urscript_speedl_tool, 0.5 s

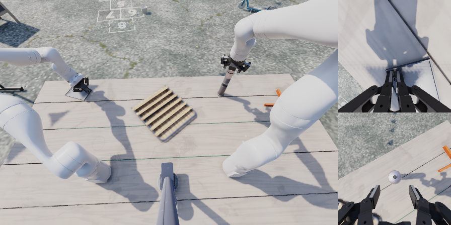R 334 558 618, 20 91 37, 88 0 -47, 63. L -557 781 663, 12 98 14, -60 19 -78, 6. Camera 811, 0 85 52, 100 0 0

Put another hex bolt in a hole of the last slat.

speedl(in_tool([0.000, 0.000, 0.000, 0.00, 0.00, 0.00]), a=5) # right
rq_move(68) # right
speedl(in_tool([0.015, -0.007, -0.032, -0.01, 0.05, 0.04]), a=5) # left
rq_move(245) # left
